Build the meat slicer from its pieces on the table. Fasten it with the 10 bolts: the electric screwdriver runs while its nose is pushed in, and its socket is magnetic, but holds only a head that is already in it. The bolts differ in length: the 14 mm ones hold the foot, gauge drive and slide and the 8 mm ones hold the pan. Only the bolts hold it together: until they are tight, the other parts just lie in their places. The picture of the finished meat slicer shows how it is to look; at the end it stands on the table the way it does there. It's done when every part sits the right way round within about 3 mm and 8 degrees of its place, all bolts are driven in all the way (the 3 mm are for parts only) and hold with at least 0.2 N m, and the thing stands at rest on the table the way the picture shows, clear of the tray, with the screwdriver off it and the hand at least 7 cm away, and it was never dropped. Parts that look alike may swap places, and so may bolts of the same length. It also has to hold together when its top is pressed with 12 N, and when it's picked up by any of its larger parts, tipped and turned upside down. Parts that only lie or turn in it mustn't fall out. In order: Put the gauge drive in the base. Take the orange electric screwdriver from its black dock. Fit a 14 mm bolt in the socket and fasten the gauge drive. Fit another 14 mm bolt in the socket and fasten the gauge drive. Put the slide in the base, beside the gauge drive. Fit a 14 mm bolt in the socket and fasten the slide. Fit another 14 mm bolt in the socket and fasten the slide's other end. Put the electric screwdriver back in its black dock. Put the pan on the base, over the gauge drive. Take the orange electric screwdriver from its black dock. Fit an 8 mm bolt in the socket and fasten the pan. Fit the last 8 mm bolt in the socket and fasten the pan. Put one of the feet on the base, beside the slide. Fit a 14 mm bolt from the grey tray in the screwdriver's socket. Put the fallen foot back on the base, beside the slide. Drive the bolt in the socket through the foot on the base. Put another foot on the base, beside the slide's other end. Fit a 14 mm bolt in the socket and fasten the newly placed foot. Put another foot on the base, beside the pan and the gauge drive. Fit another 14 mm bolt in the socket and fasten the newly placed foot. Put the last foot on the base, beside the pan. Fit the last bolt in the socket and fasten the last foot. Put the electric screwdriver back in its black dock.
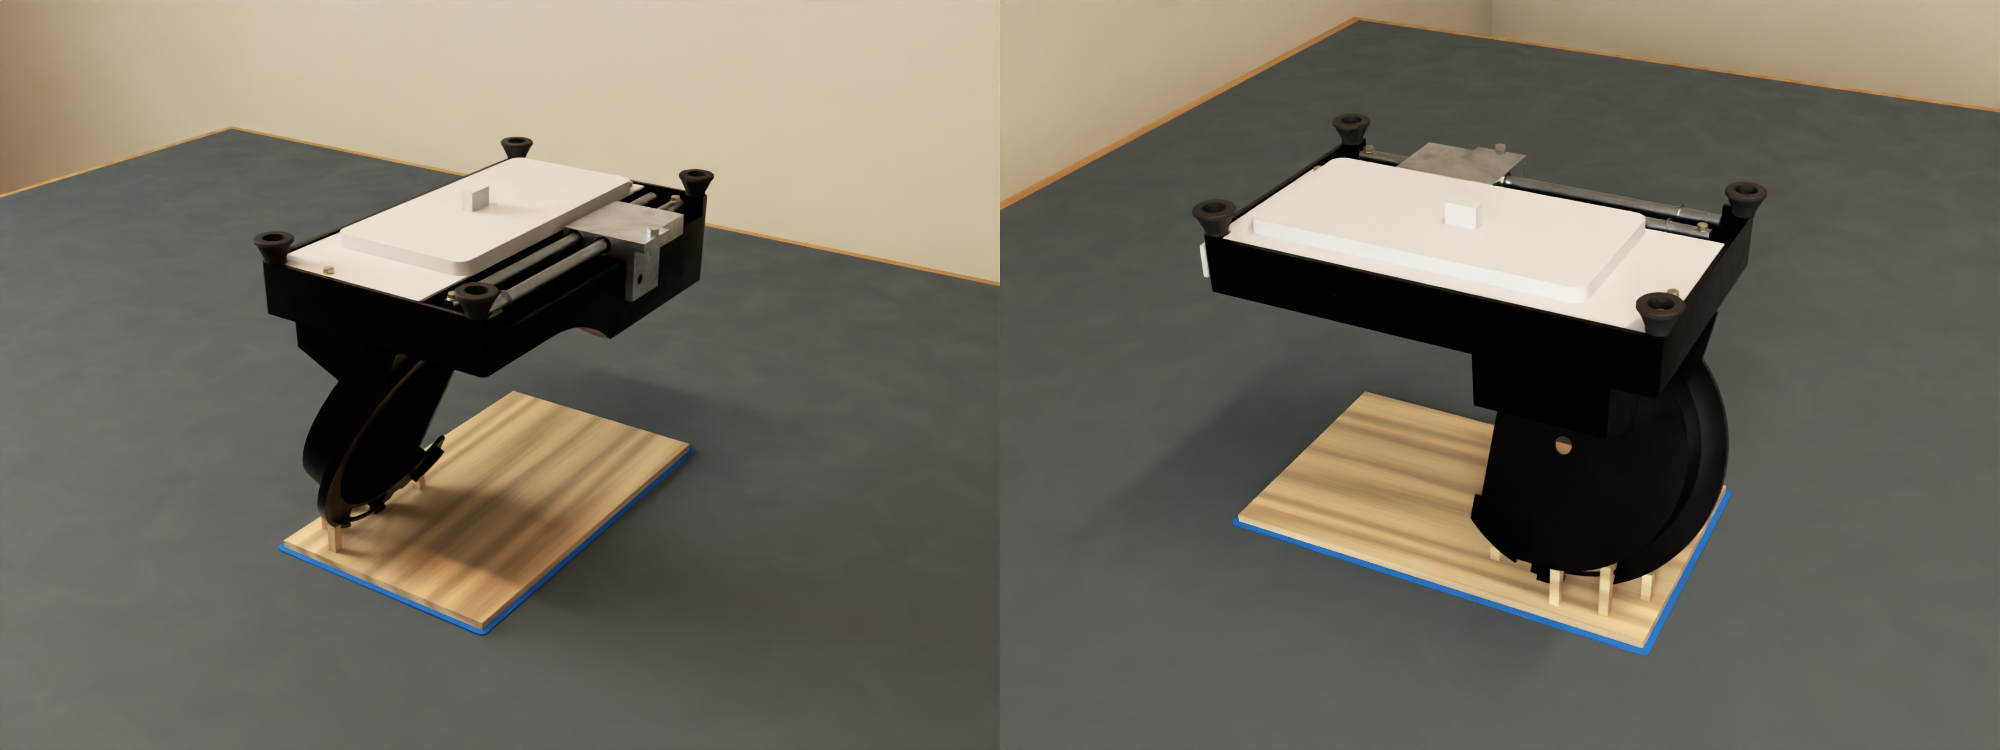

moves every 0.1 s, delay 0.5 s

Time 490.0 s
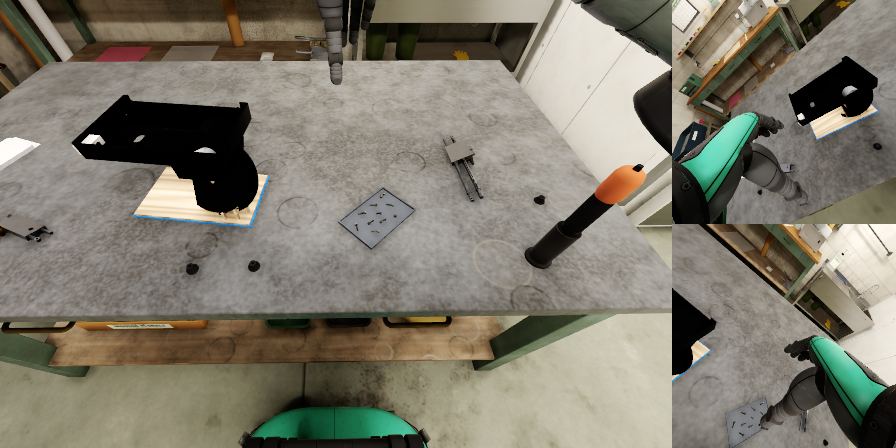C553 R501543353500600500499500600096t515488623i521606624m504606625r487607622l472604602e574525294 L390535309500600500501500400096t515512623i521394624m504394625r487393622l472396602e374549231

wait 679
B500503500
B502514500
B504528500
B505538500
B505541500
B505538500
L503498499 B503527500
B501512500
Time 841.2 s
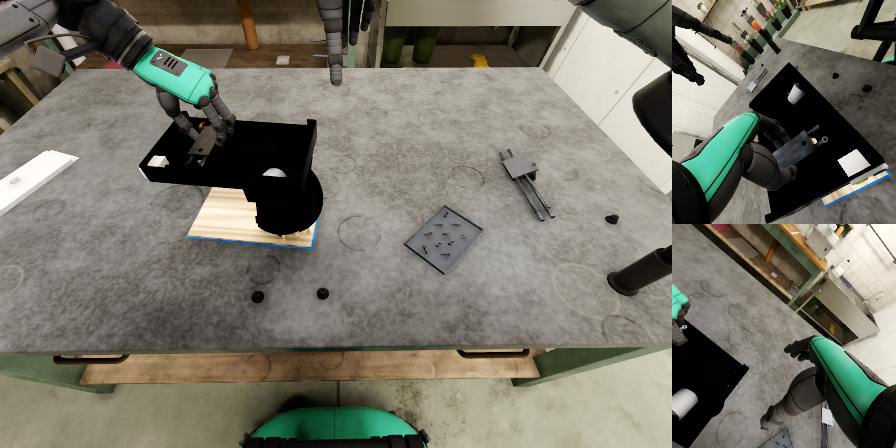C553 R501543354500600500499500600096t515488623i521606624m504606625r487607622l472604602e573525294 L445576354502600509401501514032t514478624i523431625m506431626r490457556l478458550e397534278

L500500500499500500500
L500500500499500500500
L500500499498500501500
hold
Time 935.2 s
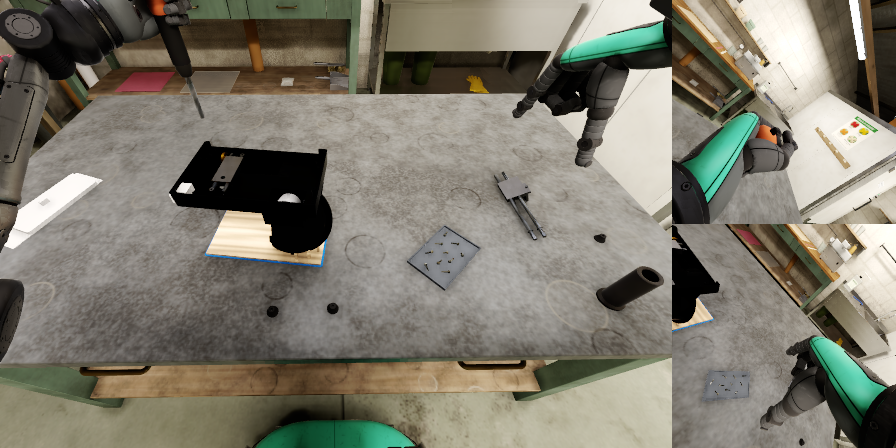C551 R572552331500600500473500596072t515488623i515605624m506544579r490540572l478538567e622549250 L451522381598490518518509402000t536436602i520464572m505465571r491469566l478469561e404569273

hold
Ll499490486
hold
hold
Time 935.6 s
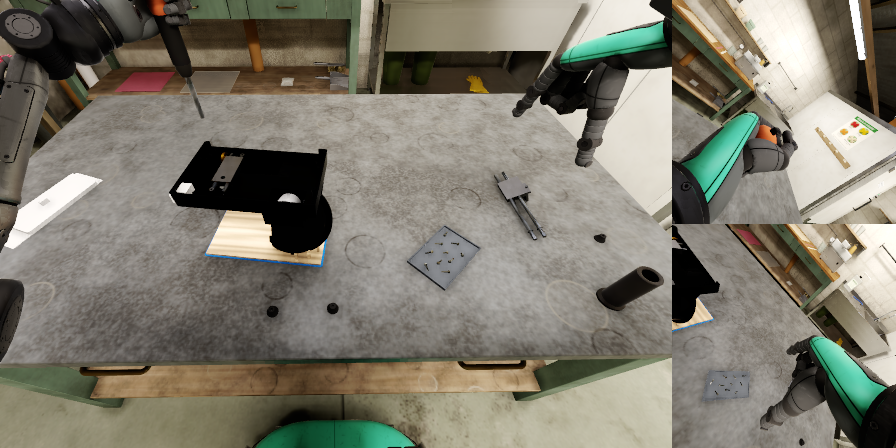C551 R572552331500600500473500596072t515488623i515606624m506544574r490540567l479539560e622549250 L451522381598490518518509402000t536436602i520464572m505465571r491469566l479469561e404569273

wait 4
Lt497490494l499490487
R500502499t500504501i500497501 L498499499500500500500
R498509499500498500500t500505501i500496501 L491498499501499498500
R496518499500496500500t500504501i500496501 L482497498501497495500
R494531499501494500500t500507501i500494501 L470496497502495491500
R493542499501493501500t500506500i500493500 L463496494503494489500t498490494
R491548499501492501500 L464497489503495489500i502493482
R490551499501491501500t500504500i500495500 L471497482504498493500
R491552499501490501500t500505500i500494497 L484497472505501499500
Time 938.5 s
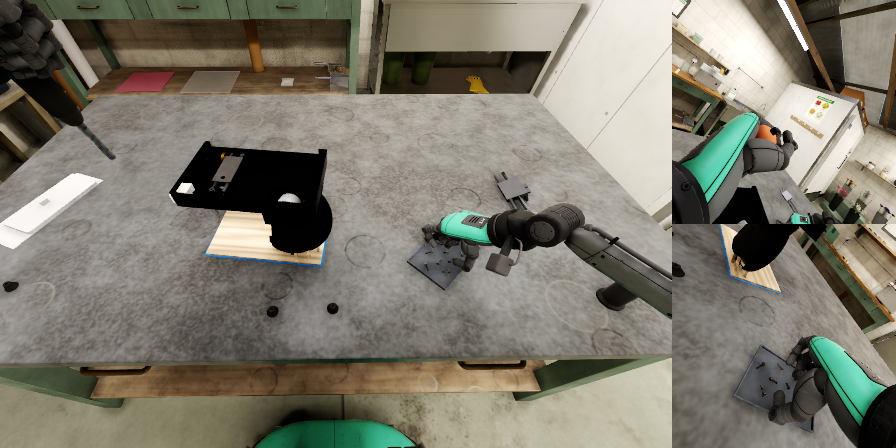C551 R558626331497600503434495575026t516518607i517573608m506544574r490540566l479539560e616571238 L438520319600505499497540408000t536436602i520464572m505465571r491469566l478469561e395585236

Rt500504500i500495500 L531532482508510510500r500490486
Rt500504500i500495500 L531532482508510510500
Rt500504500i500495500 L531532482507510510500
Rt500504500i500495500 L530532483507510511500
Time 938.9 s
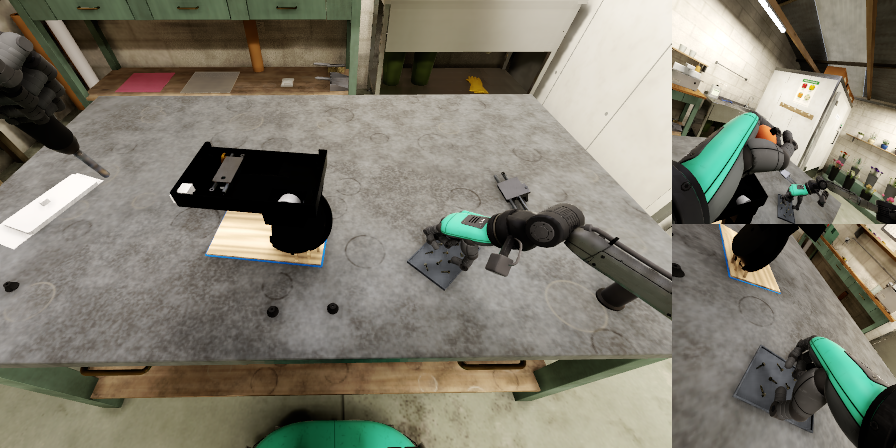C551 R558626331497600503434495575018t517522606i517567608m506544574r490540566l479539560e616571239 L446528303597521489480547414000t536436602i520464572m505465571r491469565l478469561e398588228

Rt500504500i500496500 L530532483508509511500
Rt500504500 L531531483508509510500
Rt500504500i500499500 L531531482508509510500
Rt500504500 L531531482508509510500r501490486
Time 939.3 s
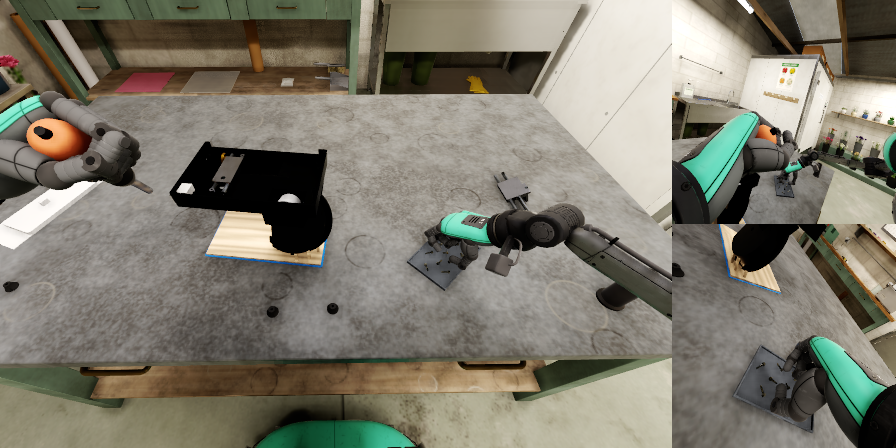C551 R558626331497600503434495575011t517527606i518561608m506544574r490540566l479539560e616571238 L460542294591535478461553424000t536436602i520464572m505465571r491469565l478469561e403593224

Rt500504500 L532531483508509510500
Rt500500499i500499499 L532531483508509511500
Rt501502498i501496498m500500499r500500499l500500499 L532531483508509511500
Rt501504497i501494497m500500497r500500497l500500497 L532532482508509510500
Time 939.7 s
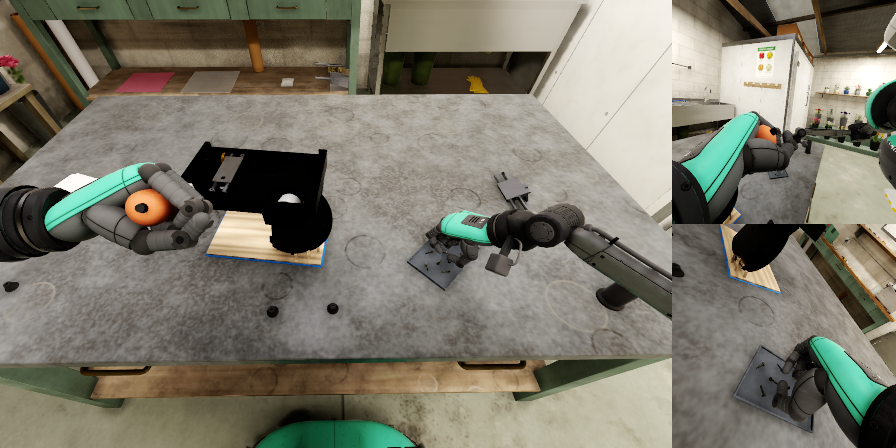C551 R558626331497600503434495575003t517532607i518557608m506544574r490540566l479539560e616571238 L473557287581550470444554437000t536436602i520464572m505465571r491469565l478469561e406595220

Rt501505497i501494497m500500497 L531532481508508510500
Rt500504499i500497499m500500497r500500497l501500497 L531532482509508510500
Rt499499502i499505502m500500502r500500502l500500502 L531532483509509510500
Rm500500502r500500502l500500502 L531531482508509510500
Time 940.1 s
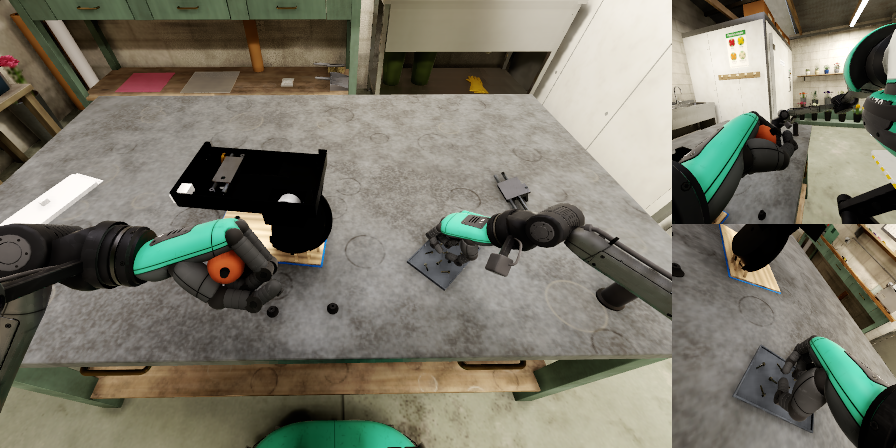C551 R558626331497600503434495575000t517535606i519556607m506544574r490540566l479539559e616571238 L488574278567566466427550453000t536436602i520464572m505465571r491469565l478469561e407595218

Rt500498502i499504502m500500502 L531531481508508510500
Rm500500502r500500501l500500501 L531531482509508510500
L531531482509509510500
L531531482508509510500e522510508
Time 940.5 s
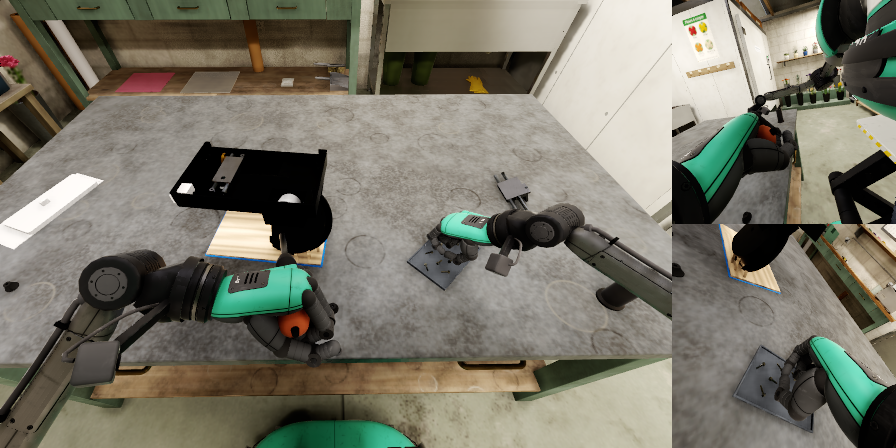C551 R558626331497600503434495575000t518539604i519552606m506544570r490540563l479539556e616571239 L500587271554576465417545468000t536436602i520464571m505465570r491469565l478469561e407595220

L531532482508508509500t497490494r501490487
L530530483508508508500
L526527485508507508500
R500500500 L520519490506505506500
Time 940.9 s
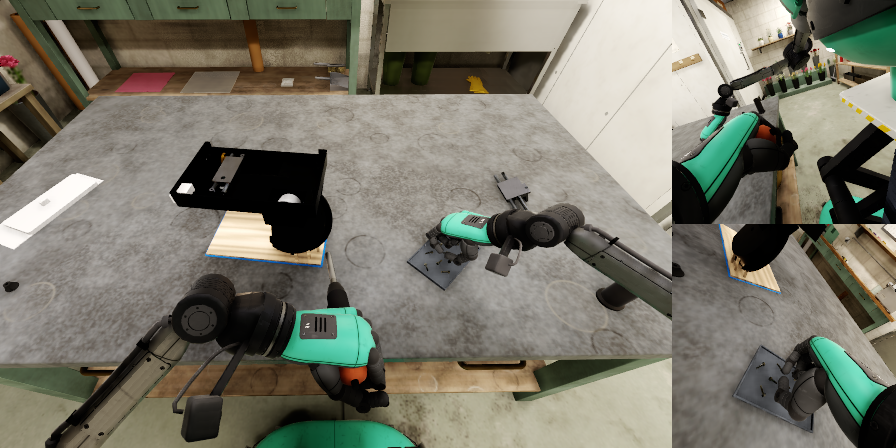C551 R558626331497600503434495575000t518537606i518557608m506543574r490540566l479539559e616571239 L512602262538587468408535484000t536436602i520464571m505465570r491469565l478469561e412598225

L513511494504503504500
L506504497
hold
hold
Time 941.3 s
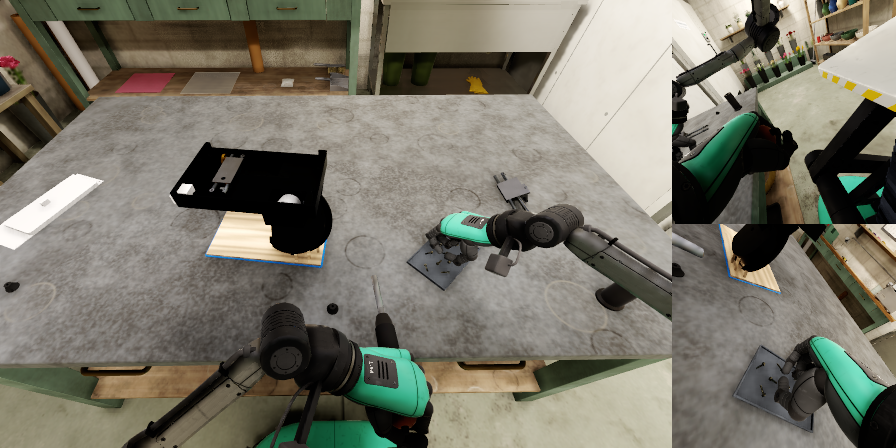C551 R558626331497600503434495575000t518537606i518557608m506543574r490540566l478539559e616571239 L526618254521594474402522502000t536436602i520464571m505465570r491469565l478469561e424603229

hold
L500499500502500499500
hold
hold
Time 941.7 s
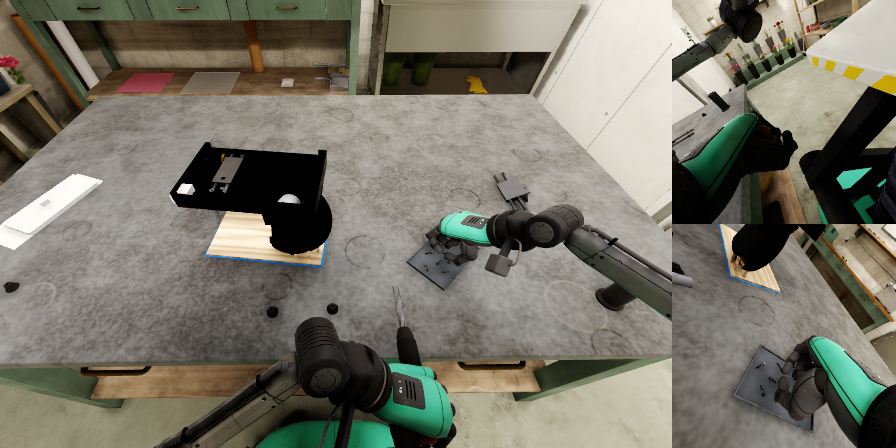C551 R558626331497600503434495575000t518537606i518557608m506543574r490540566l478539559e616571239 L529621252517596476402518505000t536436602i520464571m505465570r491469565l478469561e427603230

hold
hold
hold
Lr501490488
hold
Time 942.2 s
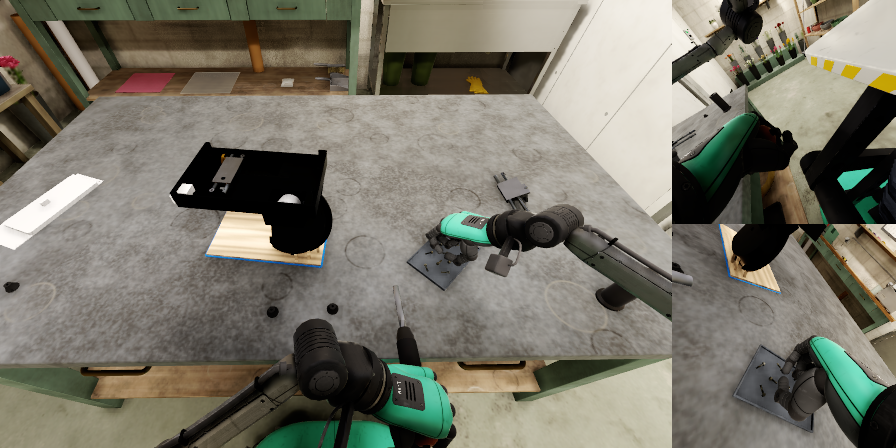C551 R558626331497600503434495575000t518537606i518557608m506543574r490540566l478539559e616571239 L529621252518596477402519505000t536436602i520464571m505465570r491469565l478469561e427603230

hold
hold
hold
Ll500490487
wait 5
Lt498491494m501491483r500490488l499490487
hold
Ll500490487
R500503500 Lm500491483l499490487
R500508500500499500500
R499512499
R499514499
R500511499
R500506500
R500502500
hold
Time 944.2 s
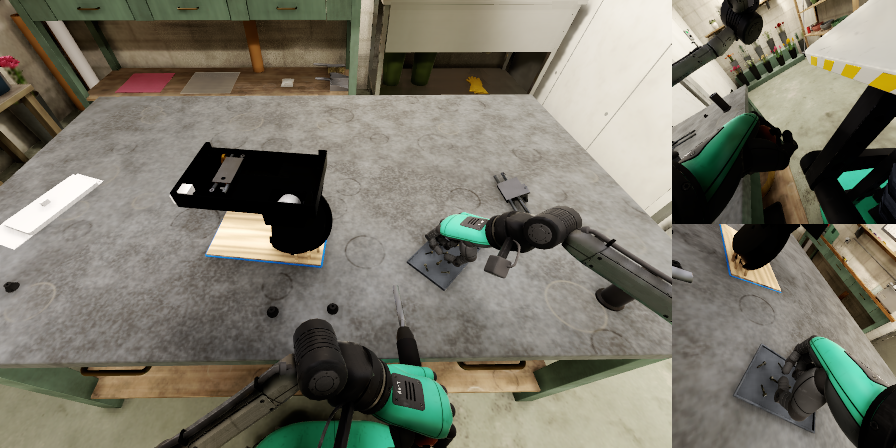C551 R558628331497600503433495574000t518537606i518557608m506543574r490540566l478539559e616572239 L529621252518596477402519505000t536435602i520464571m506465571r491469565l478469561e427603230

R500500500
hold
hold
hold
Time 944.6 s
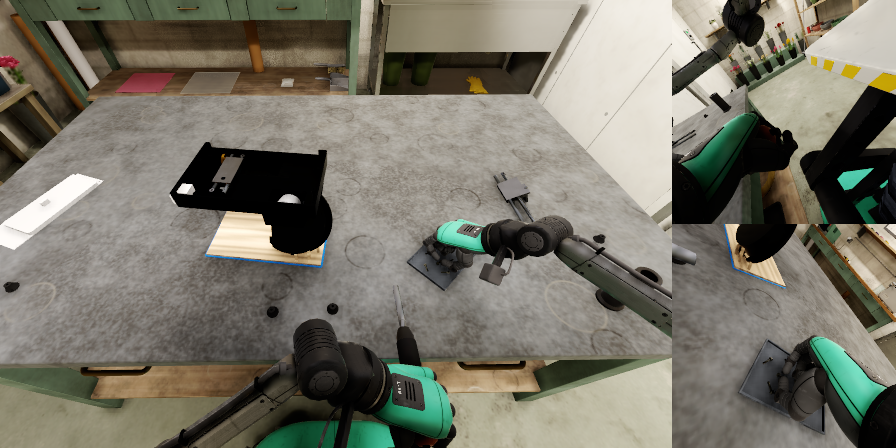C551 R558633331497600503433495574000t518537606i518557608m506543574r490540566l478539559e615573238 L529621252518596477402519505000t536435602i520464571m505465571r491469565l478469561e427603230

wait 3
Lr501490488
hold
Ll500490488
R500501500
R500502500
R500502500
R500502500 Lt497491494
R500502499
R500503499t500505500i501495500
Lt497491495
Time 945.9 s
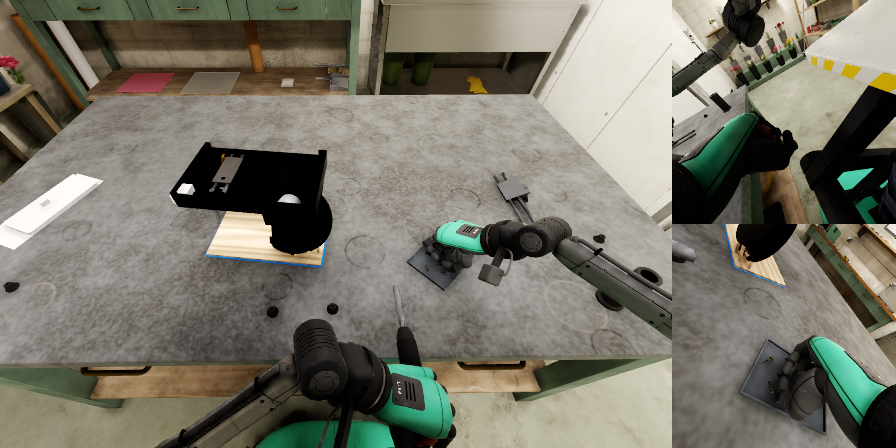C551 R558633331497600503433495574000t518537606i518557608m506543574r490540566l478539559e614574238 L529621252518596477402519505000t536435602i520464571m505465571r491469565l479469561e427603230

hold
Rt500499500i500500499 Ll499490487
R500502499t500501498i500498498m500500498r500501498l500500499 Li502493483
Rt500502498i500497498m500500497r500500497l501500497
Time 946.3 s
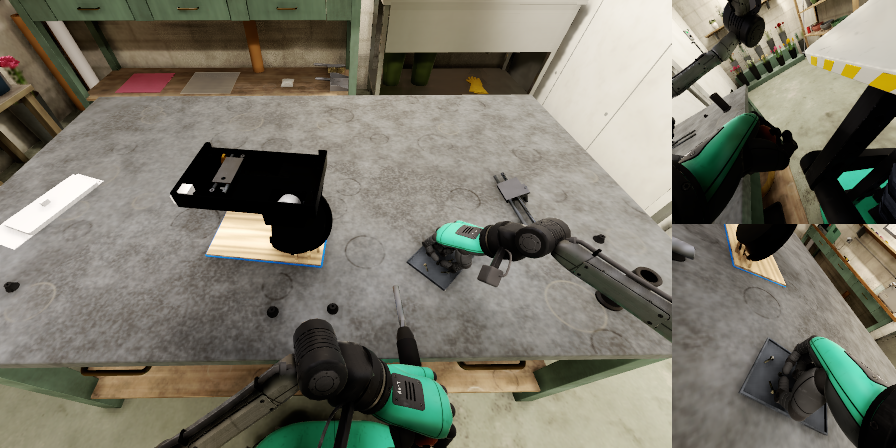C550 R558634331496600504433495574000t517537606i519557608m506543574r490540566l478539559e614574239 L529621252518596477402519505000t536435602i520464571m505465571r491469565l479469561e427603230

Rm500500497r500500497
R500502500m500500497r500500497l501501497
Rm500500497r500500497
Rm500500497r500500497l500500498
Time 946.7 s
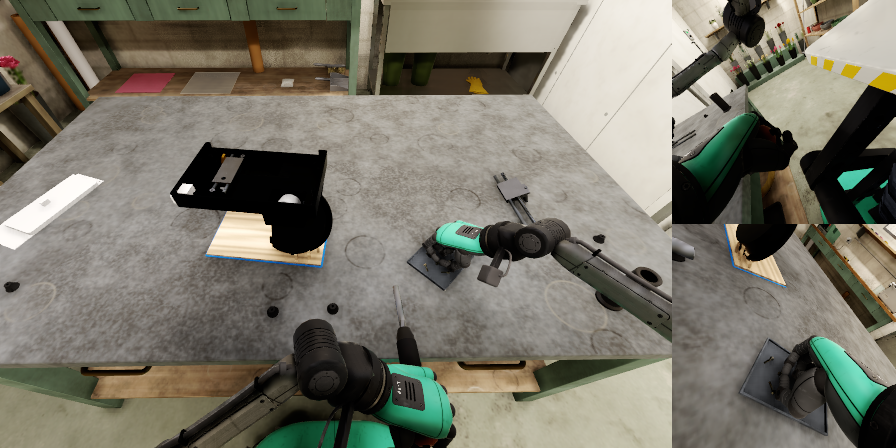C551 R558634331496600504433495574000t517540606i519554607m506543574r490540566l478539559e614574239 L529621252518596477402519505000t536436603i520464571m505465571r491469565l478469561e427603230

Rm500500497r500500497l500500498
Rm500500497r500501498
R501502499500500500500m500500497l500501498
Rr500501499
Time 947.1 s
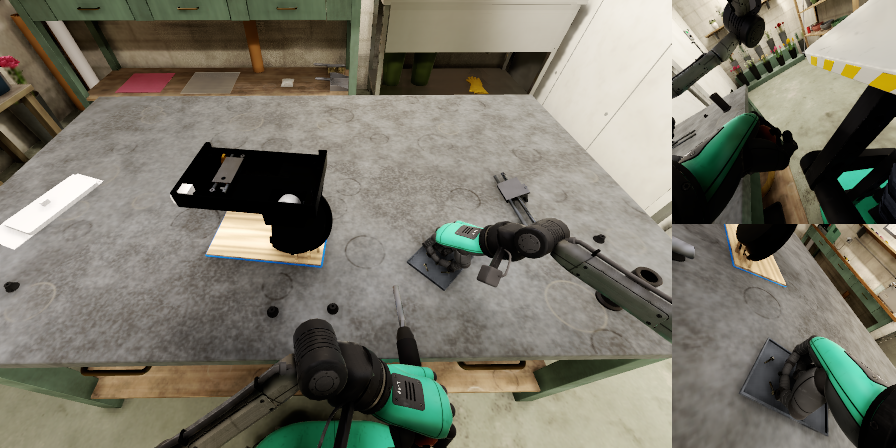C550 R558634331496600504433495574000t517540605i519553607m507544570r490540562l479540556e614574239 L529621252518596477402519505000t536436603i520464571m505465571r491469565l478469561e427603230

Rm500501498r499501499l500501499 Lt498490494
hold
Rr500501499
Li501493483
hold
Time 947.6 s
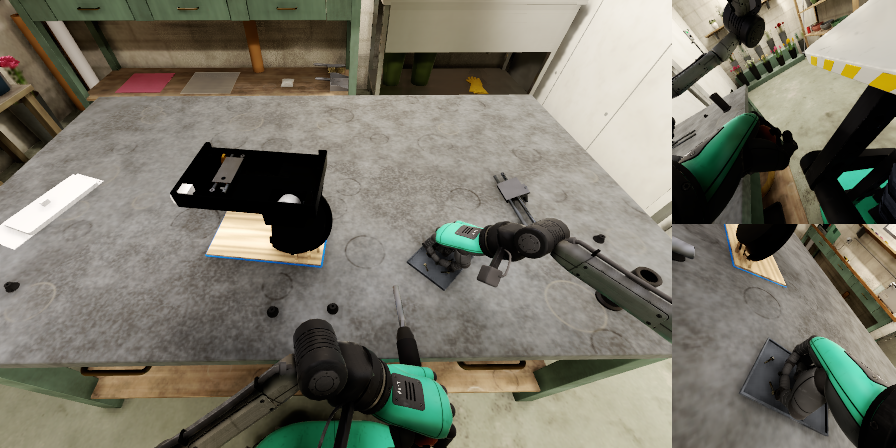C551 R558634331496600504433495574000t517540605i519553607m507544566r490541559l479540553e614574239 L529621252518596477402519505000t536436603i520464571m505465571r491469565l478469561e427603230

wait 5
R501501499
R500499499
R497496501499498500500 Lt497490493
R492493503499494499500
R481493507499487498500
R470495511499480498500
R462497514499473498500
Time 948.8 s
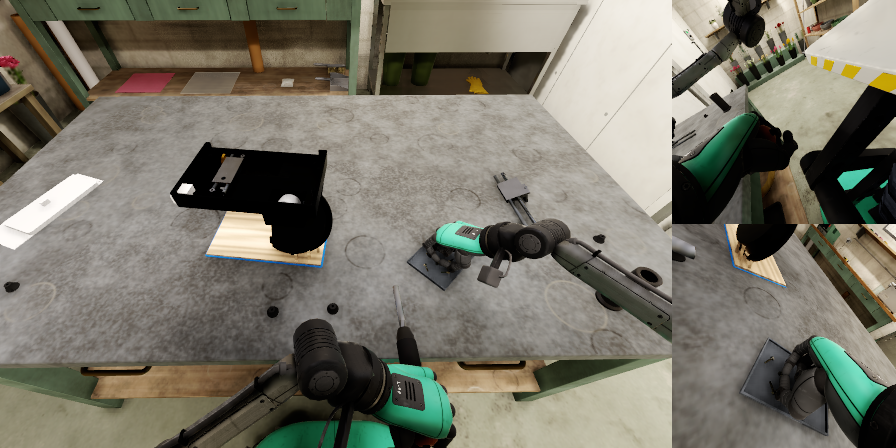C551 R558634331496600504433495574000t517540605i519553607m507545564r490542557l478541552e614574238 L529621252518596477402519505000t537436603i520464571m505465571r491469565l478469561e427603230

R457499515499470497500
R455499516499469497500
R457500516499469497500
R464501513499474498500
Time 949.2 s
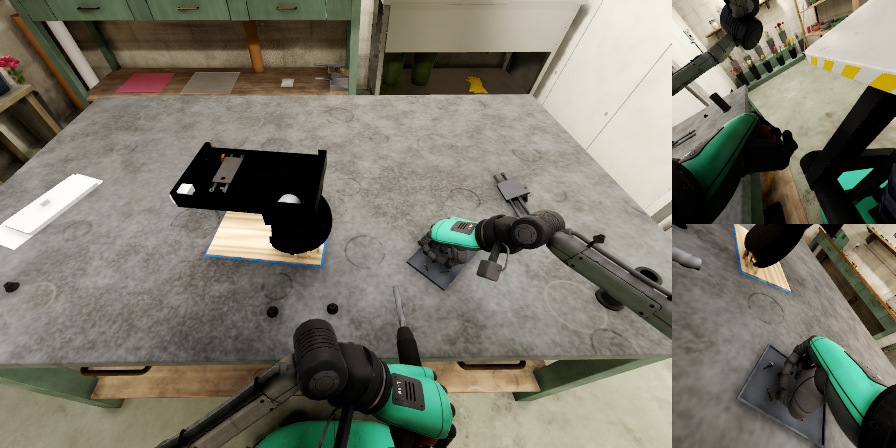C551 R554632332497600502426497567000t517540605i519553607m507545564r490542557l478541552e612575243 L529621252518596477402519505000t536435602i520464571m505465571r491469565l478469561e426603230

R472503509500481499500t501502500
R483506505500489499500
R492507502500495499500
R498505500i501497498
